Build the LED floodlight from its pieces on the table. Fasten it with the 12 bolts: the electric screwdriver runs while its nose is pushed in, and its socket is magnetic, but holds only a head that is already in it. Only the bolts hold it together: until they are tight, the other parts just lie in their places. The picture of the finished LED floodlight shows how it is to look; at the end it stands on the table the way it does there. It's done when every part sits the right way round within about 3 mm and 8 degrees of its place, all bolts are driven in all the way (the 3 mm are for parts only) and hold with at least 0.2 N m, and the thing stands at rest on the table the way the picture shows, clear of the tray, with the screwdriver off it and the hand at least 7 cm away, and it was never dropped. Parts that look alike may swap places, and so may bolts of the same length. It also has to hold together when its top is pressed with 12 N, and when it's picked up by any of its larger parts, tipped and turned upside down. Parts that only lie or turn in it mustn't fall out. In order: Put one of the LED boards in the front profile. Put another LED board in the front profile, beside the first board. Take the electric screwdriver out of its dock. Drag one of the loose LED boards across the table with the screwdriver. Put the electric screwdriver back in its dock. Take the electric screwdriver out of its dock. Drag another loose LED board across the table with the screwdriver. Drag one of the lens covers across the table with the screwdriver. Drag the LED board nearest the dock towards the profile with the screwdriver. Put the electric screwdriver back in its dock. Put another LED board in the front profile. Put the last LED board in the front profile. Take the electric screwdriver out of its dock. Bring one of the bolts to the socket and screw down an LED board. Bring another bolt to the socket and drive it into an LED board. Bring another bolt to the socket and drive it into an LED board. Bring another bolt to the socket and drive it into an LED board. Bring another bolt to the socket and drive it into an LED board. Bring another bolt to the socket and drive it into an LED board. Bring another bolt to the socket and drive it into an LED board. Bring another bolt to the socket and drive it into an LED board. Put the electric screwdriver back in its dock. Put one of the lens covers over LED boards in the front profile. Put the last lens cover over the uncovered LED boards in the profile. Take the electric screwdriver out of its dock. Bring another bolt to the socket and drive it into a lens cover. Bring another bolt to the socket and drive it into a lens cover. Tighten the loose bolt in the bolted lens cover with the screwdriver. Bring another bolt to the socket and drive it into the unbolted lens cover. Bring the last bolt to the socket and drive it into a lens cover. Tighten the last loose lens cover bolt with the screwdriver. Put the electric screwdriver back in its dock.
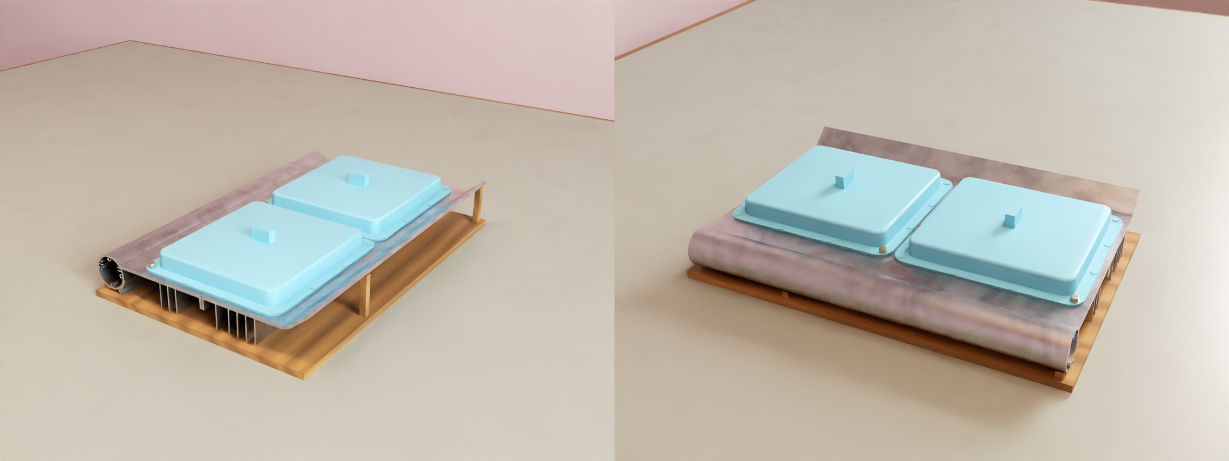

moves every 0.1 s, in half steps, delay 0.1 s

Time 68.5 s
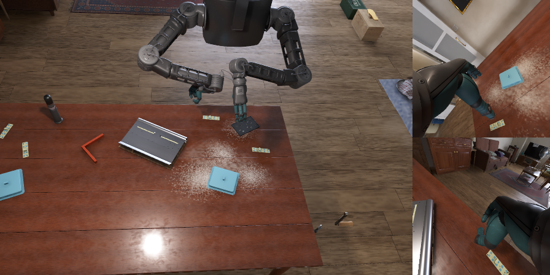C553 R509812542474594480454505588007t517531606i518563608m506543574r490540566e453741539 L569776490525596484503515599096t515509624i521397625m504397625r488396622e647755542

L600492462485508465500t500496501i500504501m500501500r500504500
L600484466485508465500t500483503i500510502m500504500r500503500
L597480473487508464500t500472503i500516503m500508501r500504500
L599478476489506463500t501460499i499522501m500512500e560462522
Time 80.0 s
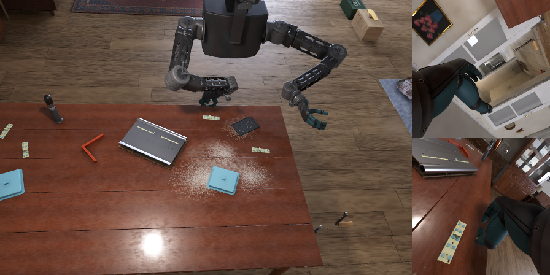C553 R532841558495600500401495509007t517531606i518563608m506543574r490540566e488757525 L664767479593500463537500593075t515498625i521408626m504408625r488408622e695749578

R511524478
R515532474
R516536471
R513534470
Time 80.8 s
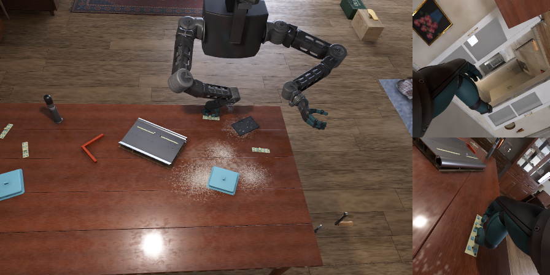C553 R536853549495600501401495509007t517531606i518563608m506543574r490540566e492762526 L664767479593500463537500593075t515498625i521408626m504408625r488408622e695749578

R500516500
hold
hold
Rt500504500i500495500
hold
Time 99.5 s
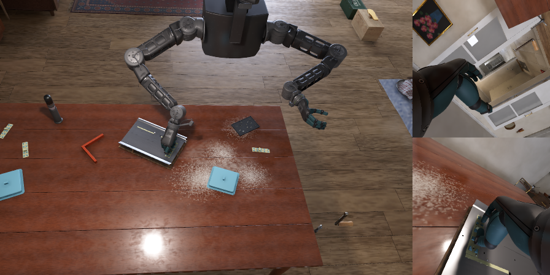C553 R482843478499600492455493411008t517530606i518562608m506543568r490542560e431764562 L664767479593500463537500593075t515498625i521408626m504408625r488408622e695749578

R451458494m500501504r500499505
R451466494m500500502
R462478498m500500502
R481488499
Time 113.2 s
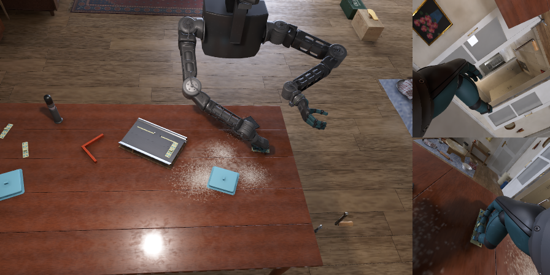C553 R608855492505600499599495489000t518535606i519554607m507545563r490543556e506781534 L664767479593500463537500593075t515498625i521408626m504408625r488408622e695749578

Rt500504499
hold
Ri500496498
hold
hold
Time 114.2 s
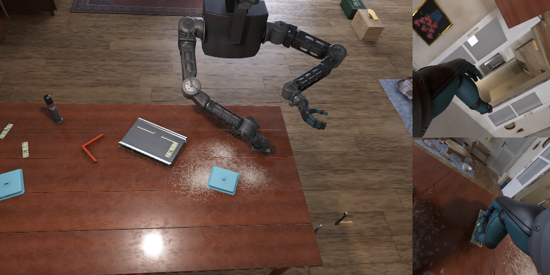C553 R608852493505600499599495489000t517536606i519555608m507545563r490543556e506781533 L664767479593500463537500593075t515498625i521408626m504408625r488408622e695749578

R497432499i501495498
R498426501
R500430500
R503442501
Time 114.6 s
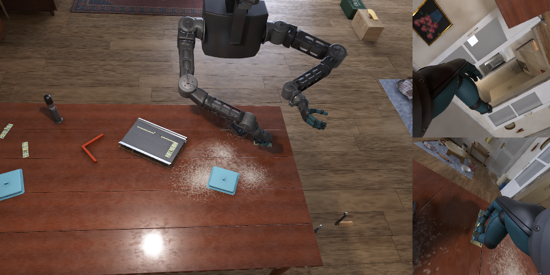C553 R608836493505600499599495489000t517535606i519554608m507545563r490543556e501772529 L664767479593500463537500593075t515498625i521408626m504408625r488408622e695749578

R502458499
R500478500
hold
hold
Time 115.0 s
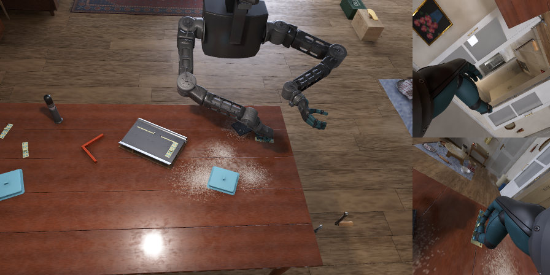C553 R608830493505600499599495489000t517535606i519554608m507545563r490543556e500770528 L664767479593500463537500593075t515498625i521408626m504408625r488408622e695749578

hold
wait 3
R501500502e499494498
R500500504 B502500500
R498500505 B503500500
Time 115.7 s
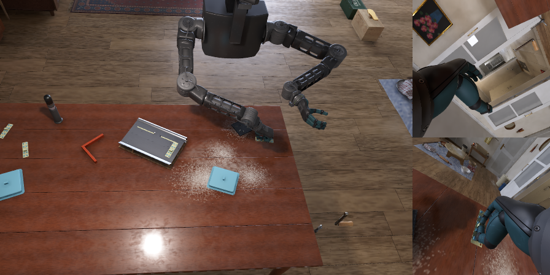C553 R608830493505600499599495489000t517535606i519554608m507545563r490543556e500769527 L664767479593500463537500593075t515498625i521408626m504408625r488408622e695749578

R499500507 B505500500
R499500512 B506500500
R500500513 B506500500
R499500514 B507500500
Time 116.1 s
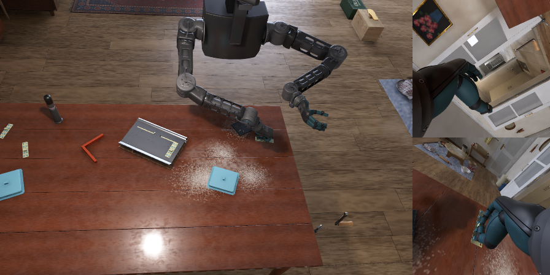C553 R608830493505600499599495489000t517535606i519554608m507545563r490543556e499769525 L664767477593500463537500593075t515498625i521408626m504408625r488408622e695749575

R498500517 B508500500
R498500517 B510500500
R499500519 B511500500
R499500523 B511500501
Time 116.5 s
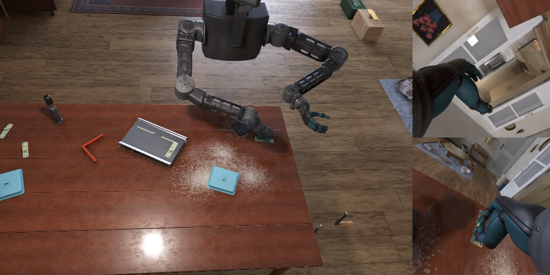C553 R608830493505600499599495489000t517535606i519554608m507545563r490543556e497769521 L665767473593500463537500593075t515498625i521408626m504408625r488408622e696749571

R498500526 B512500501
R498500526 B513500500
R498500526 B514500500
R497500529e490494499 B514500500
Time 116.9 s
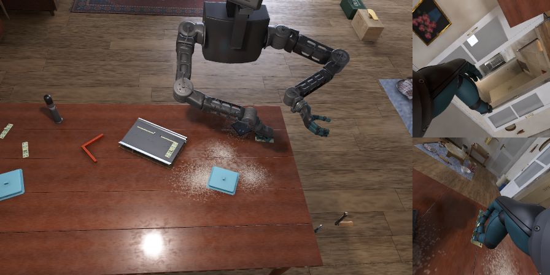C553 R608830493505600499599495489000t517535606i519554608m507545563r490543556e495770516 L665767467593500463537500593075t515498625i521408626m504408625r488408622e696749566

R497500531 B515500500
R498500530 B516500500
R498500530 B516500500
R498500533 B516500501
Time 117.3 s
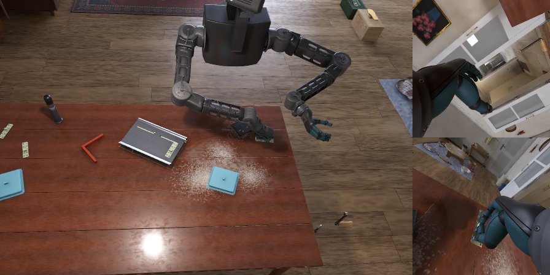C553 R608830493505600499599495489000t517535606i519554608m507545563r490543556e494769509 L666767461593500463537500593075t515498625i521408626m504408625r488408622e696749559

R497500536 B517500501
R497500536t501504498 B517500500
R498500533 B517500500
R498500533 B517500500
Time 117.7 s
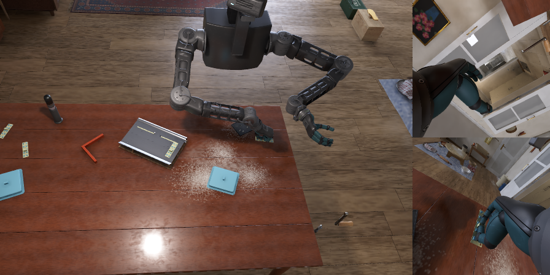C553 R608830493505600499599495489000t518535606i519554608m507545563r490543556e493770504 L666767454593500463537500593075t515498625i521408626m504408625r488408622e697749554

R498500535 B518500500
R498500533 B518500500
R498500533e496500500 B517500501
R498500533 B516500501
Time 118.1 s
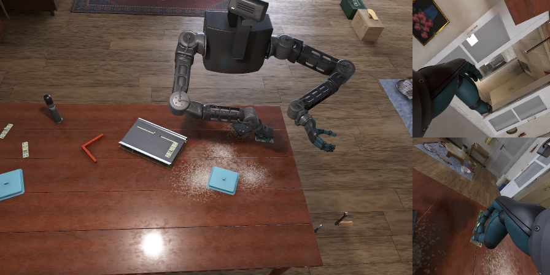C553 R608830493505600499599495489000t518535606i519554608m507545563r490543556e492771495 L667767446593500464536500593075t515498625i521408626m504408625r488408622e697749545

R498500535 B516500500
R498500533 B516500500
R498500530 B516500500
R498500530 B515500500
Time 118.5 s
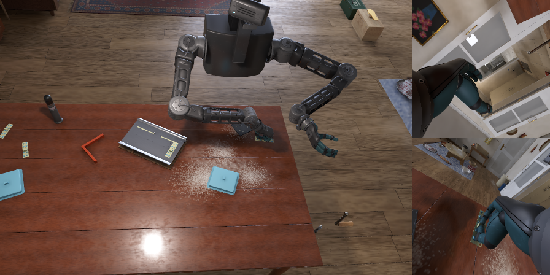C553 R608830493505600499599495490000t518535606i519554608m507545563r490543556e492772490 L667767440593500464536500593075t515498625i521408626m504408625r488408622e698749540

R497500529 B515500500
R497500529 B514500501
R498500526 B513500501
R498500526i501495497 B512500500
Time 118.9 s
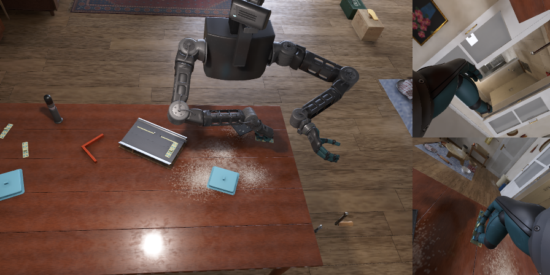C553 R608830493505600499599495490000t518535606i519554608m507545563r490543556e492774483 L668767433593500464536500593075t515498625i521408626m504408625r488408622e698749532

R499500523 B512500500
R500500521 B511500500
R499500519 B510500500
R499500519 B509500500
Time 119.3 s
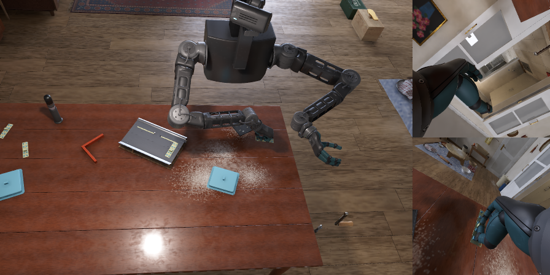C553 R608830493505600499599495490000t518535606i519554608m507545563r490543556e492776479 L668767428593500464536500593075t515498625i521408626m504408625r488408622e698749527

R498500517 B508500500
R500500513 B506500500
R499500510 B505500500
R499500510 B504500500
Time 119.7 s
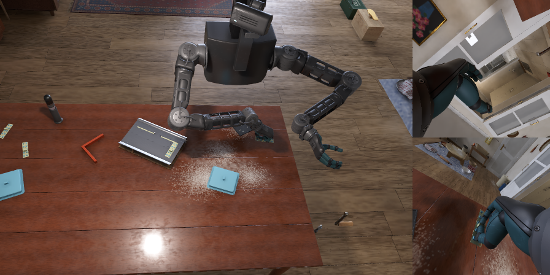C553 R608830493505600499599495490000t518535606i519554608m507545563r490543556e493777477 L668767426593500464536500593075t515498625i521408626m504408625r488408622e699749525

R499500507 B503500500
B502500500
hold
hold
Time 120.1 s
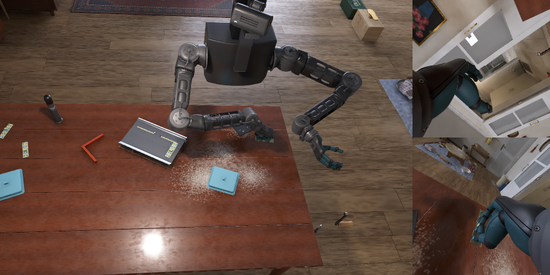C553 R608830493505600499599495490000t518535606i519554608m507545563r490543556e493777476 L668767425593500464536500593075t515498625i521408626m504408625r488408622e699749524

hold
hold
R500500500
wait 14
R495500496
R480500484498498505500
R461500469497494511500t500504499
R442500456496492514500
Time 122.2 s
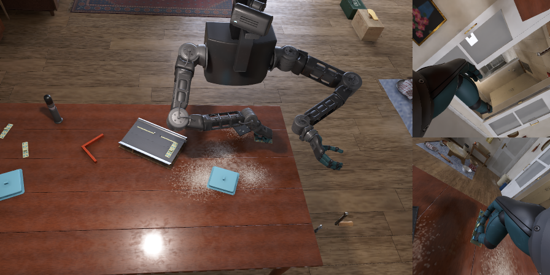C553 R605830491503600498600497491000t518535606i519554608m507545563r490543556e492776476 L669767425593500464536500593075t515498625i521408626m504408625r488408622e699749524

R428500450495490516500
R420500453496488518500
R417498456499486519500
R416500462501484518500
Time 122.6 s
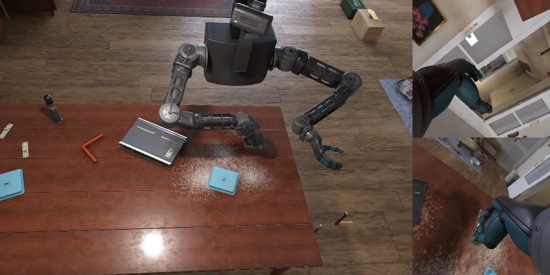C553 R587830480489599495599511500000t517535606i519554608m507545563r490543556e479766474 L668767425593500464536500593075t515498625i521408626m504408625r488408622e699749524

R413500465502484517500e447460506
R410498469503482514500
R408498473503480514500t501504498
R406502478505478513500
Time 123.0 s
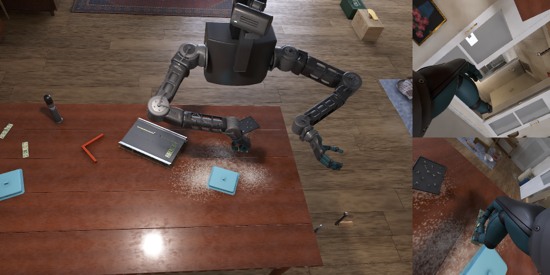C553 R569830473481598494597520512000t517535606i519554608m507545563r490543556e470760476 L668767425593500464536500593075t515498625i521408626m504408625r488408622e699749524

R408504482506478511500
R407504487507478510500
R405502492509476509500e446482531
R404500495510474506500
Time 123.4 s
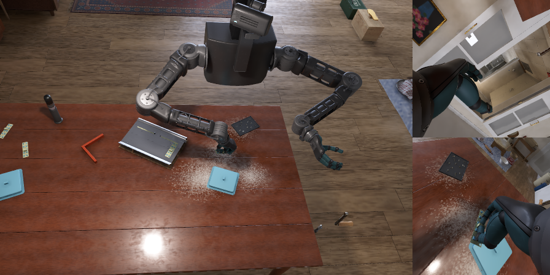C553 R546830470474596495591526531000t518535606i519554608m507545563r490543556e454756484 L668767425593500464536500593075t515498625i521408626m504408625r488408622e699749524

R403500498509474504500
R403498505510474501500
R404496507511472499500
R402498508510472497500e451486549
